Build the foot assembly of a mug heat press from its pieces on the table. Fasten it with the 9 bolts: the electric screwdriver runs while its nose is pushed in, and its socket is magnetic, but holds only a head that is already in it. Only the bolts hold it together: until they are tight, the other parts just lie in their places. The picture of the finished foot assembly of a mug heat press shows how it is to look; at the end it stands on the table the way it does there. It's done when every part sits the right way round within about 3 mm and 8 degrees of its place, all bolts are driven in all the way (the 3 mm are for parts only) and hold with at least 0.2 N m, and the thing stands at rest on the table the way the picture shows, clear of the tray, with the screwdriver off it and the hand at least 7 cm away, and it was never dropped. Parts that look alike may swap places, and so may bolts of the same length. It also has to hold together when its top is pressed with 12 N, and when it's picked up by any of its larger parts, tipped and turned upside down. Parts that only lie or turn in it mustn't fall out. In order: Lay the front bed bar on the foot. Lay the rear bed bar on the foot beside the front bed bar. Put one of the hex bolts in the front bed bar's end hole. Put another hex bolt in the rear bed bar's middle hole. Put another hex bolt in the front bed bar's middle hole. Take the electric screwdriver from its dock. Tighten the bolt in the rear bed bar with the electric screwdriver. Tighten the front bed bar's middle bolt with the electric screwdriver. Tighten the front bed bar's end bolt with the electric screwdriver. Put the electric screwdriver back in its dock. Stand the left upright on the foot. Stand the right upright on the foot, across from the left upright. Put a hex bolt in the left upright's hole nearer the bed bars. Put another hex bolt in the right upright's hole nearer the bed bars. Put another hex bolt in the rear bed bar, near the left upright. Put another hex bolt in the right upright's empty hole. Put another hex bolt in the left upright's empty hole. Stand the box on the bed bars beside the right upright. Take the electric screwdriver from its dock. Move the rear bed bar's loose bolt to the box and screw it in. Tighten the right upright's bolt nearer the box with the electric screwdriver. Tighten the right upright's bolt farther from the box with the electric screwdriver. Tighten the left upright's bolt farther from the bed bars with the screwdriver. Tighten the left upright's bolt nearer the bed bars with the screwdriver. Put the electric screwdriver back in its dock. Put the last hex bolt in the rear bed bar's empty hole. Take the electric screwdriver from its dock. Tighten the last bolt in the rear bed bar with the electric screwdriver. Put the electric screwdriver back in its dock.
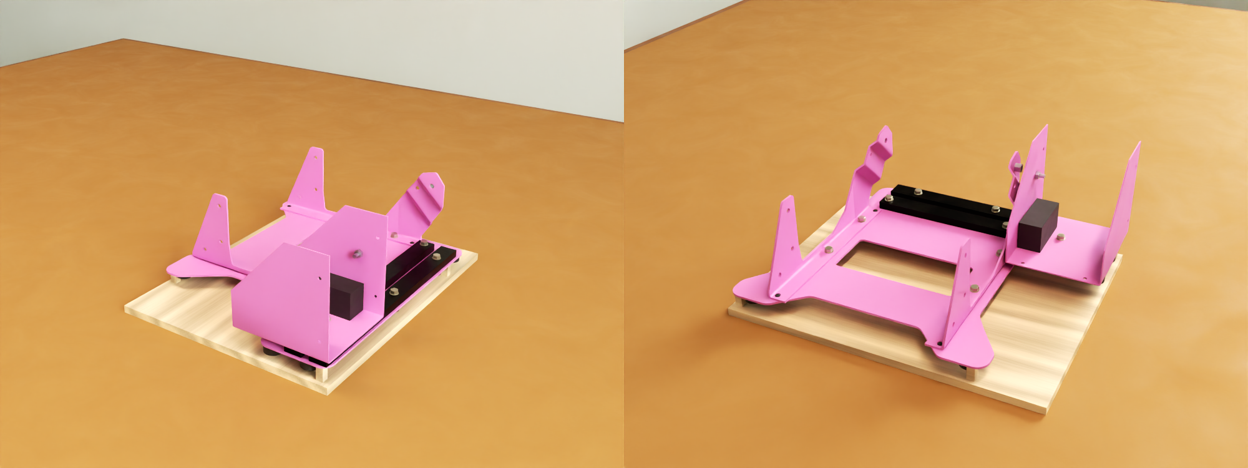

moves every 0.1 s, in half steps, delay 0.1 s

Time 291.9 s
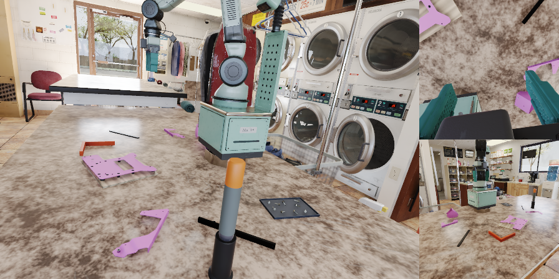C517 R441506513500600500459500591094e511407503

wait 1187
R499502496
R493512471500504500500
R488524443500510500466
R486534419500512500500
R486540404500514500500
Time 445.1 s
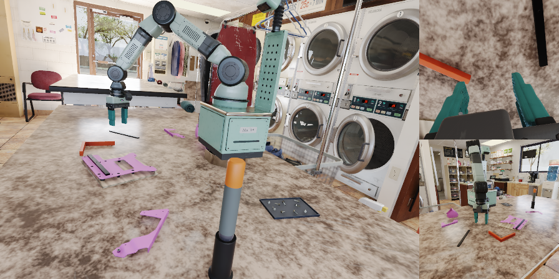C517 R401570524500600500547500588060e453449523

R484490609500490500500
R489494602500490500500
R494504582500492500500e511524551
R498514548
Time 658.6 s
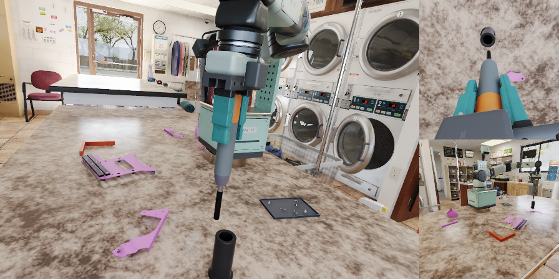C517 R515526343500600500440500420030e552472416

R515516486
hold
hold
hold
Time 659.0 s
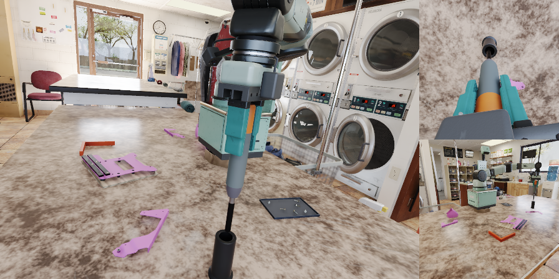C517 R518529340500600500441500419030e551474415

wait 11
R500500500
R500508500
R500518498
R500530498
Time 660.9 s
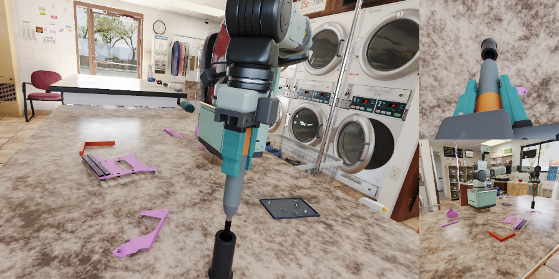C517 R517539340500600500441500419030e552478414

R500544498
R501540498
R500530498
R500516500
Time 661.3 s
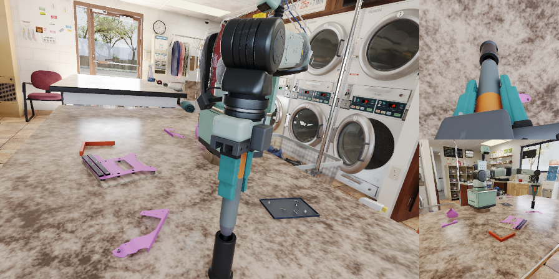C517 R517549340500600500441500419030e553485413

hold
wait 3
R500498500
R500502500
R500506500
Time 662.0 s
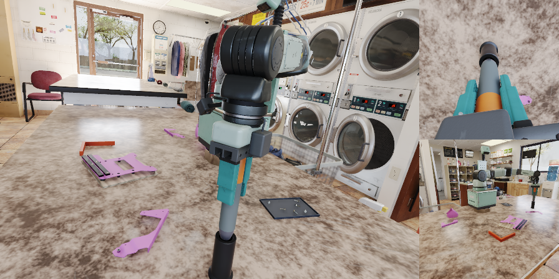C517 R517550340500600500441500419030e553486413

R498508500
R498508500
R498508500
R500508500
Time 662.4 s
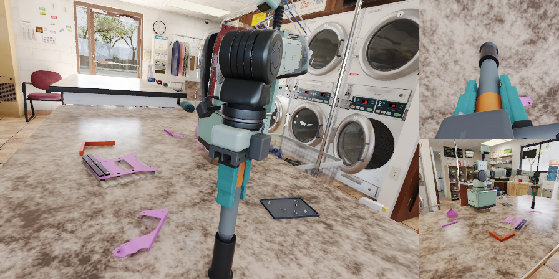C517 R517552340500600500441500419030e553486413

R500498500500500500500
R498498500
hold
hold
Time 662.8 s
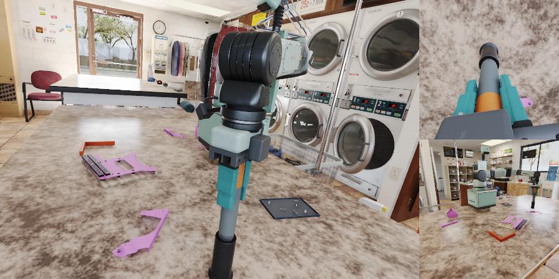C517 R517552340501600500441500419030e553486413

R500498500500500502500
hold
hold
R499500502500500500524
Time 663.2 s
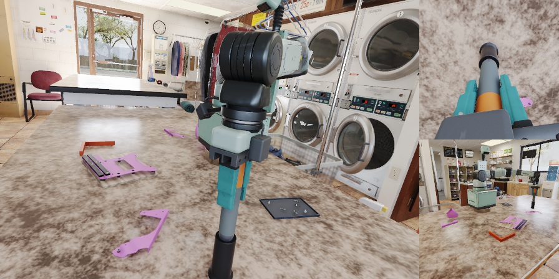C517 R517552340500600500441500419030e553486413

hold
R499500502502500501500
R500500500
R500500500
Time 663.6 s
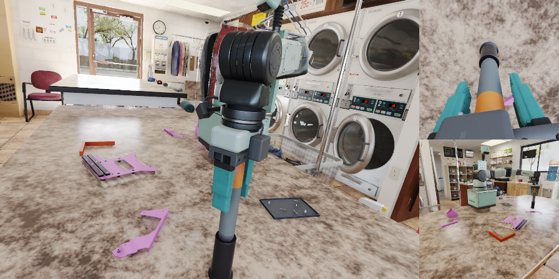C517 R517552340500600500441500419054e553486413

R501488498
R501474496
R501456496
R500444500
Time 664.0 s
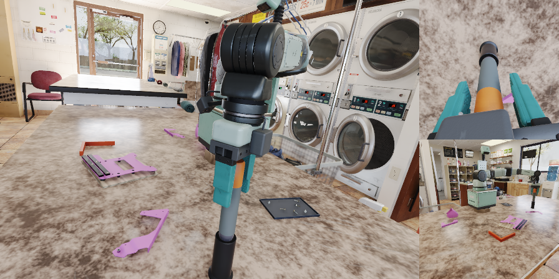C517 R517549340500600501441501419054e552485413

R500434500
R502434500
R502444500
R500452500
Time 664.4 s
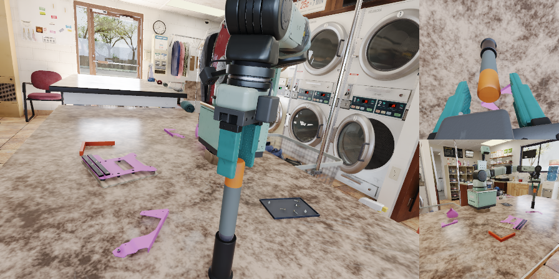C517 R518535340500600500441500419054e551479414

R498472500
R500488500
hold
hold
hold
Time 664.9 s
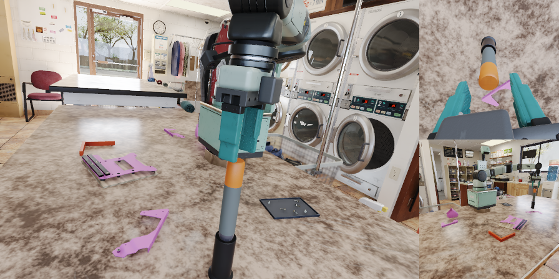C517 R517530340500600501441500419054e550476414

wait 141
R500496500
R500476502
R499454504500498500500
R493450504498494500500
R481464505500488500496
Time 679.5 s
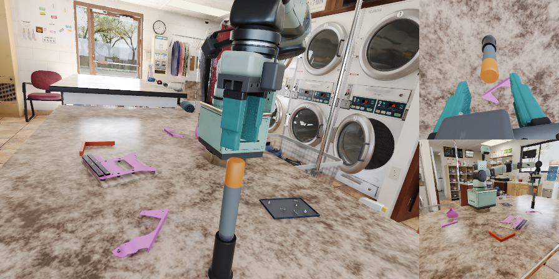C517 R517524340500600500442500419054e549473415

R463504509500478500500
R447542511500468500500
R443570510500462500500
R438578509500458500500
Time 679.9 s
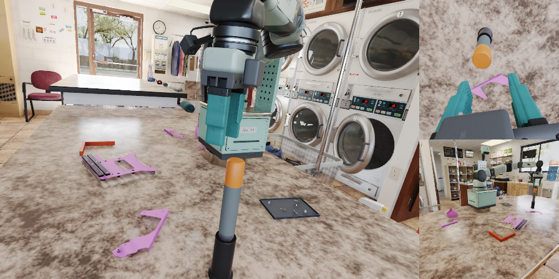C517 R509527342500600500457500410050e547472415

R435582510500458500500
R428584510500458500500
R428582510500458500500
R431582511500456500500e460548487
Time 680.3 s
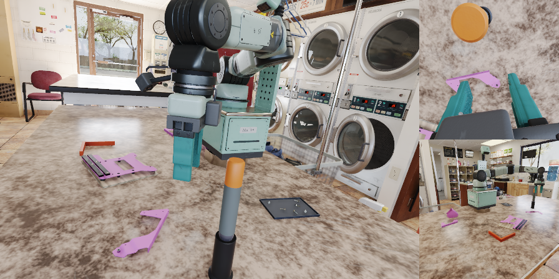C517 R495544344500600500486501401050e542479412

R436578510498458500500
R438578509498458500500
R436572510500460500500
R435570512500460500500
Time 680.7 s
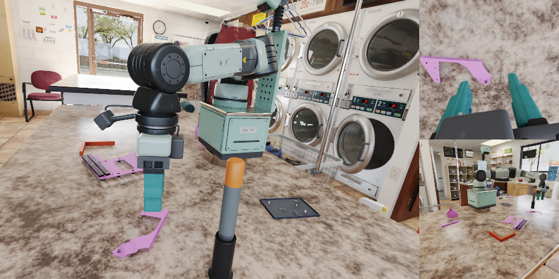C517 R482561346501600500517500401050e533488410

R437570512498462500500
R441576513498464499500
R461562508498474499500
R477546508500486500500
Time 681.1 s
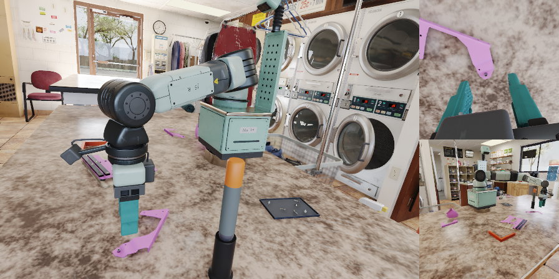C517 R469576348501600500542499409050e521497409

R490524502500494500500
hold
hold
hold
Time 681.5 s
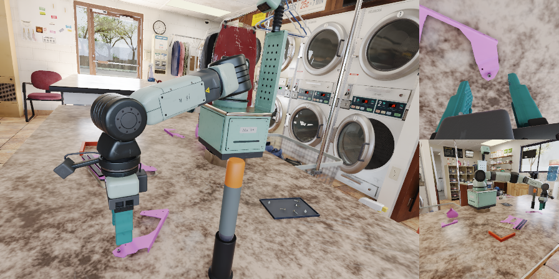C517 R467580349501600500546499411050e517501410

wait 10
R500502500
R500512500
R500526500
R502538500
R504542499
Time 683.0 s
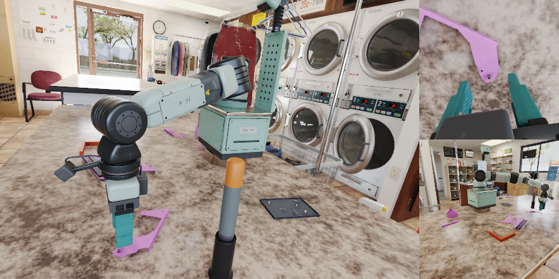C517 R467582349501600500546499411050e517503410

R504540501
R500534502
R499522502
R498514500
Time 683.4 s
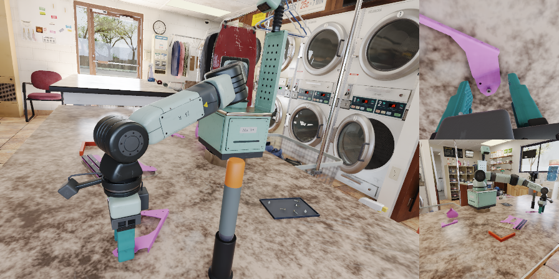C517 R468590349501600500546499411050e515508411

R502506500500498500500
hold
R500502500500500500477
hold
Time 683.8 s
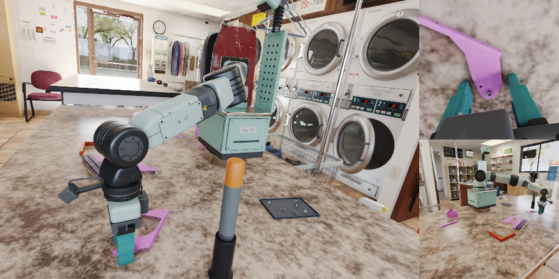C517 R468592349501600500546500411050e515509411

hold
hold
hold
hold
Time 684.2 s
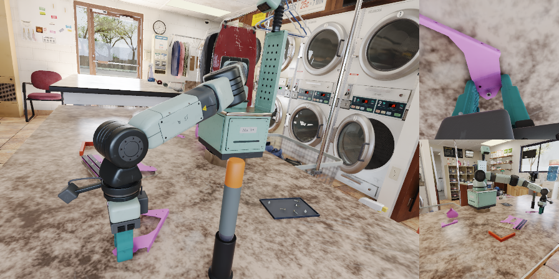C517 R468592349501600500546500411032e515509411

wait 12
R502490501
R505474505500502500500
R511466518500512500500
R518470539500524500500
R528478561500538500500
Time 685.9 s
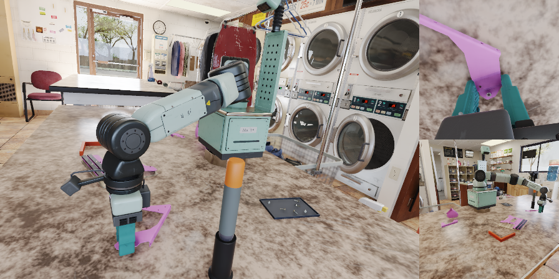C517 R469588351501600500543499410032e519505410

R534486578500548500500
R539494587502554500500e588470505
R541498589502556500500
R541500589502556500500
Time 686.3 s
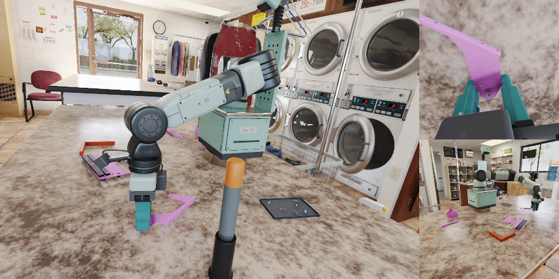C517 R475585366501600498512498401032e537496410

R541498591502556500500
R542498593502556500500e562478515
R541498597501556498500
R541500597501554498500
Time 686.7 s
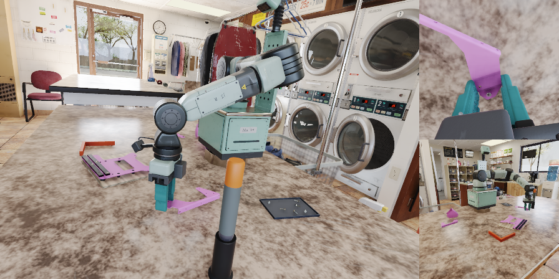C517 R484585385500600498472498404032e552490412

R542500593501554498500e548480519
R540504585502550500500
R535512574500542500500
R522520548500528498500
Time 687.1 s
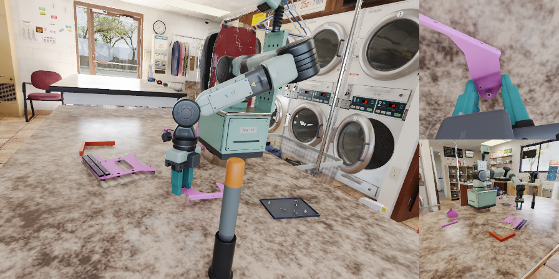C517 R492585404500600498438499421032e562486416

R510524524501516498500
R500518508
hold
hold
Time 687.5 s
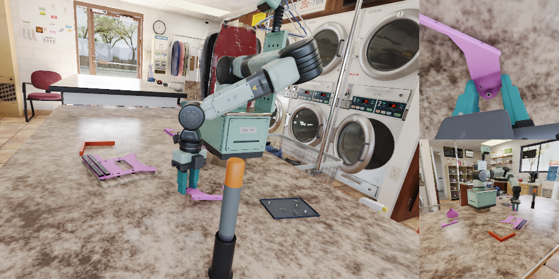C517 R495589410501600499428500431032e564487417

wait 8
R500502500
R500504500498500499500
R500508500e498512499
R500510498
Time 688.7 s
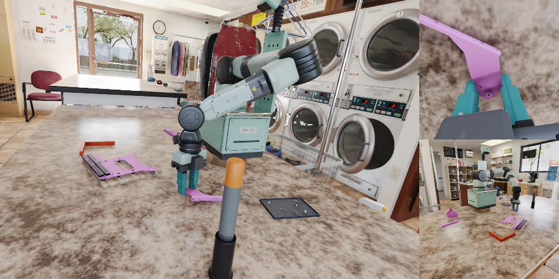C517 R495589410501600498428499431032e563487416

R500510498
R500508498
R500506500
R498504499
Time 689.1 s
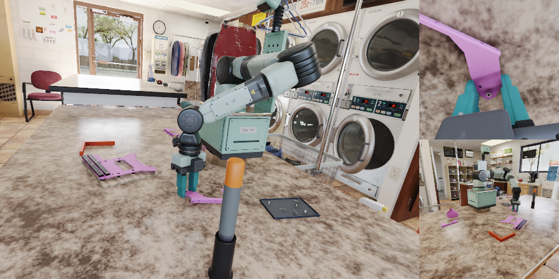C517 R495591410501600497428499431032e563489416

R498504499
R500500500
R500500500
hold
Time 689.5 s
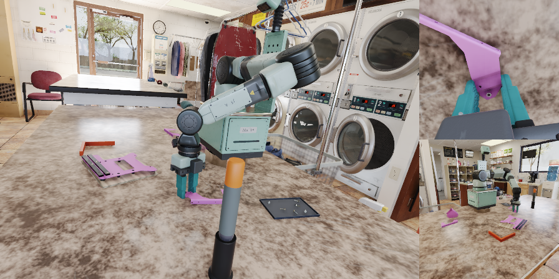C517 R495592410502600498428500431032e563490416

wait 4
R498500500500500500515
hold
hold
R500500498
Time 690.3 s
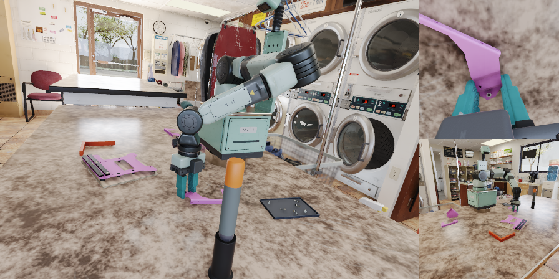C517 R494592410502600498428500431036e562490416

hold
R500492500
R500482500
R498468500
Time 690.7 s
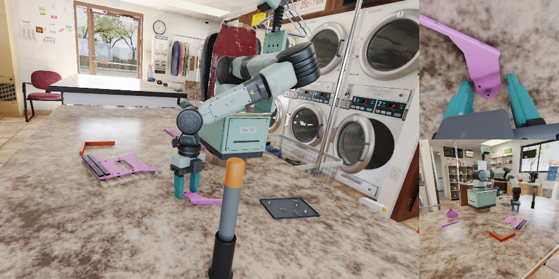C517 R494591410502600498428499431047e562489416

R498458500
R500456500e508470506
R502460500
R502474501
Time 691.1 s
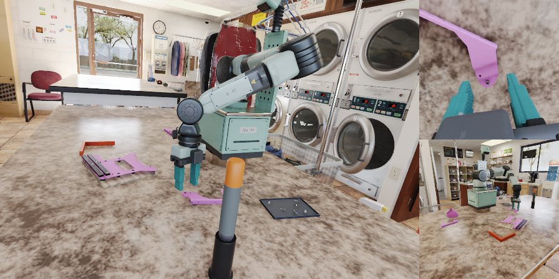C517 R494584410501600497428499431047e563483417

hold
hold
hold
hold
hold
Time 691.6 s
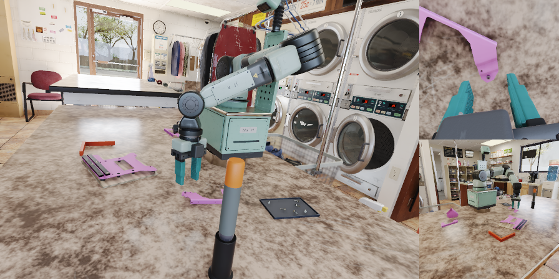C517 R494580410502600498428499431047e564481418

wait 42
R501498498492500494500
R505496495481500482503
R507492494472500470500e429478481
R506490492464500464500
R508488490462500462500
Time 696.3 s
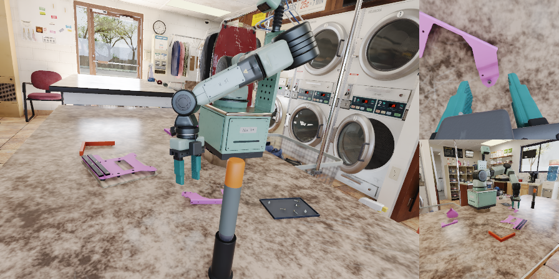C517 R495580409513598486428500431050e556478416

R508486492460500463500e392494482
R506486492460500463500
R503488495462500464500
R503496497470500472500e416524494
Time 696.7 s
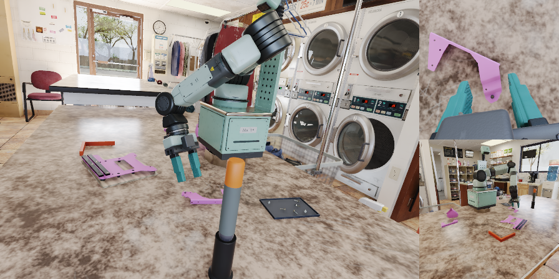C517 R497577408538584461428500431050e535476412

R504508499481500482500
R504512499491500490500
hold
hold
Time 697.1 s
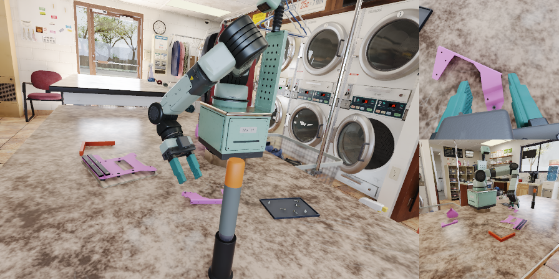C517 R497578407549571449428500431050e522480411

R500500500
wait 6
R500510500
R500522500
R500532500
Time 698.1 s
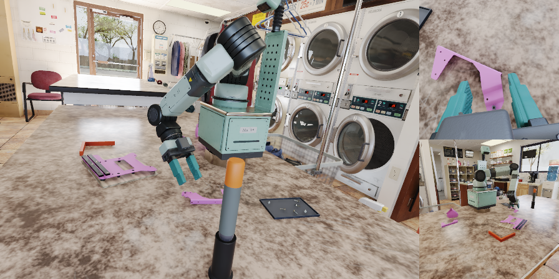C517 R497579407549570449428500431050e522481411

R498536500
R498536500e491536496
R496532501
R499522502
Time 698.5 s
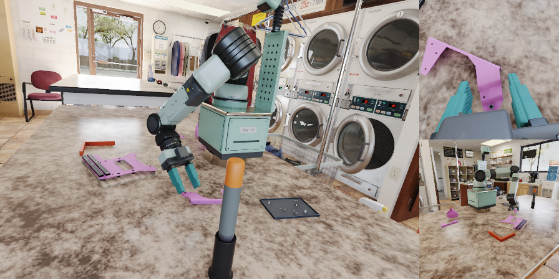C517 R497586407549570449428500431050e519487410

R500516500
R502508500
hold
hold
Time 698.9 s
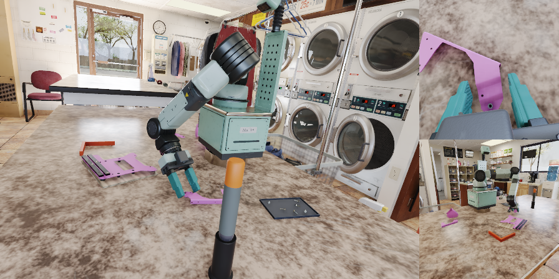C517 R497589407549570449428500431050e519490410

R500500500500500500477
hold
hold
hold
hold
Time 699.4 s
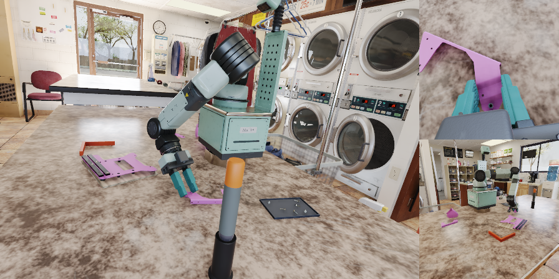C517 R497589407549570449428500431032e519490410

hold
R500500500498500500495
hold
R500500500500500500500
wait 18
R500488500
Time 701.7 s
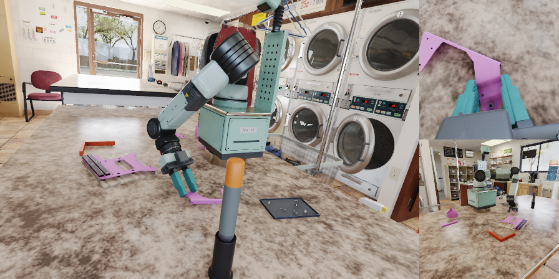C517 R497589407549570449428500431032e519490410

R498472500502500501500
R491454498508498506500e530458503
R485444498518496514500
R476444496528494522500
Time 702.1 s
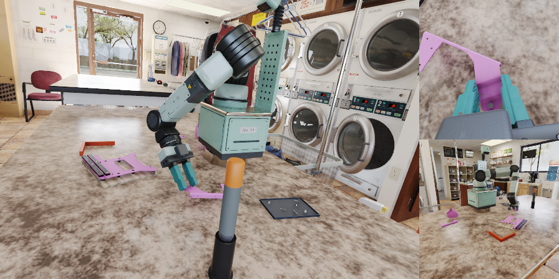C517 R496583407547574452428500430032e521485410

R466444496536494530500e582442512
R460452498543492532500
R460460498545492532500e577484511
R458468498547490529500
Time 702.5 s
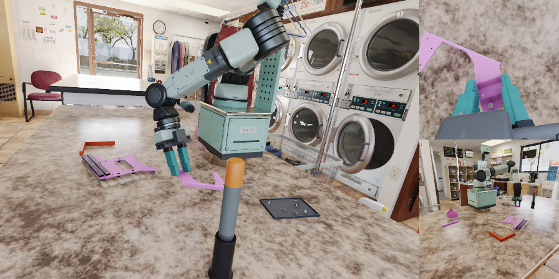C517 R489572407532592476432505427032e536474412

R455472501549490529500
R455478503548490527500e536542497
R455484501550490525500
R455492501551490522500
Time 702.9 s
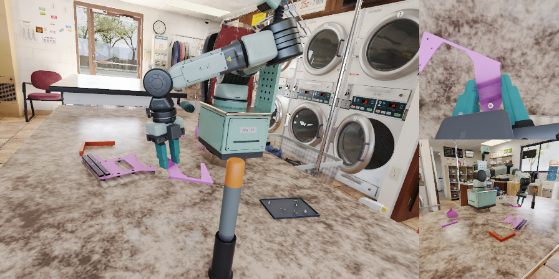C517 R480566407513599511435517426032e547477413

R455498501550490520500
R453506504552490518500
R454512505553492515500
R452518508553492513500
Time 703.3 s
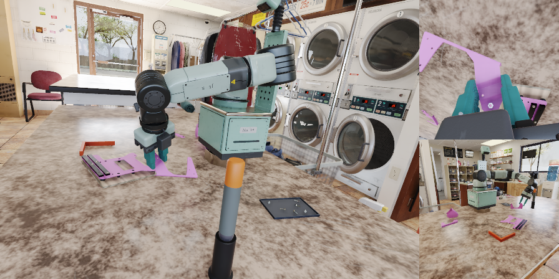C517 R470566407497588547436535431032e546491411

R454524507552492510500
R456534505549494508500
R461542500541496506500
R472544497528498503500
